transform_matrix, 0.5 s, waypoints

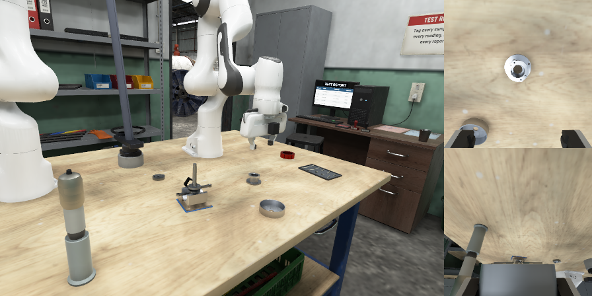R 380 -503 186, 8 54 -84, -100 7 -6, 63. L 445 289 154, 0 0 -100, 0 100 0, 80. Camera 1004 -402 389, -71 64 -28, 66 75 5
right matrix: -0.025 -0.996 0.084 0.380 -0.841 0.067 0.537 -0.503 -0.540 -0.057 -0.840 0.186; gripper: 0.063
left matrix: -1.000 -0.001 -0.003 0.445 -0.001 1.000 -0.001 0.289 0.003 -0.001 -1.000 0.154; gripper: 0.080

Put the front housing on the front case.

right matrix: 0.380 -0.888 -0.258 0.396 -0.765 -0.459 0.452 -0.358 -0.520 0.026 -0.854 0.226; gripper: 0.053
left matrix: -1.000 0.000 0.000 0.427 0.000 1.000 0.000 0.294 0.000 0.000 -1.000 0.125
